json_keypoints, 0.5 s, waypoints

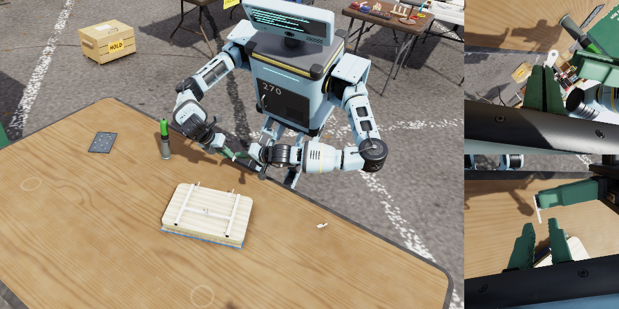R 483 -17 170, -50 43 -75, 0 87 50, 18. L 438 10 151, 0 -86 -50, 51 -44 75, 2. Base. Camera 1386 560 1094, -65 -40 -65, -57 82 7
{"right": {"points": [542.9, -68.4, 260.2, 482.6, -33.5, 160.6, 482.5, -0.1, 179.8]}, "left": {"points": [438.7, 114.3, 211.2, 443.6, 5.8, 159.1, 432.6, 15.2, 142.9]}, "base": [0.0, 0.0, 0.000]}

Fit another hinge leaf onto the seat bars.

{"right": {"points": [528.9, -56.4, 231.0, 467.2, -17.5, 134.5, 467.3, 9.6, 150.4]}, "left": {"points": [438.7, 114.3, 211.2, 443.2, 6.2, 158.4, 433.0, 14.9, 143.5]}}
